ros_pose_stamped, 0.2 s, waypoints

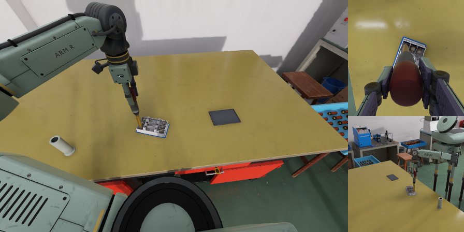R 635 110 228, 0 0 -100, 100 1 0, 36. Base. Camera 232 -8 585, 63 -7 -77, -11 -99 0
pose: {position: {x: 0.6352, y: 0.1105, z: 0.2282}, orientation: {x: 0.705, y: 0.710, z: 0.000, w: 0.000}}
gripper: {position: 0.0364}
base: {forward: 0.0000, left: 0.0000, turn_left: 0.000}

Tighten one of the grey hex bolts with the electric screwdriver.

pose: {position: {x: 0.6350, y: 0.1112, z: 0.2263}, orientation: {x: 0.705, y: 0.709, z: 0.000, w: 0.000}}
gripper: {position: 0.0000}
base: {forward: 0.0000, left: -0.0001, turn_left: 0.000}
